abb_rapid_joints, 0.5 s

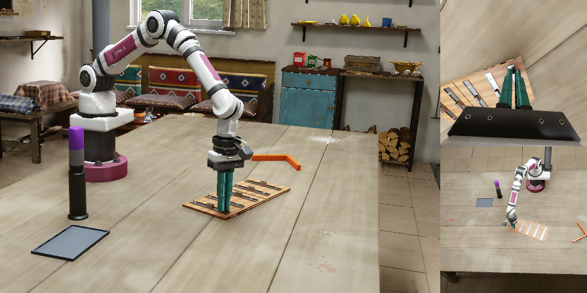R joints 22 52 83 -14 51 -169, 440 -177 787, 1 -1 -100, -72 -69 0, 5. Camera 752 -1339 1242, -26 93 -25, 96 28 4
MoveAbsJ [21.8,52.5,83.2,-13.8,51.4,-168.7], vmax, fine, tool0;
g_MoveTo 4.7;

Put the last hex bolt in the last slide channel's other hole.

MoveAbsJ [21.9,52.9,83.1,-13.8,51.0,-168.7], vmax, fine, tool0;
g_MoveTo 0.0;
